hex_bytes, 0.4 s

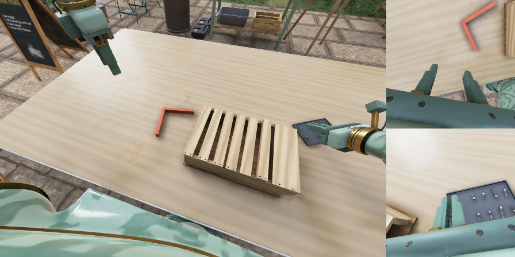R 414 403 271, -16 65 74, 98 0 20, 6. L -215 214 338, 0 100 -1, 67 -1 -74, 49. Base. Head 18 57. Camera 459, 0 84 55, 100 0 0

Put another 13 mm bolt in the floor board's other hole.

7D44C655882835F834F468008008008008008008E2800800800800800
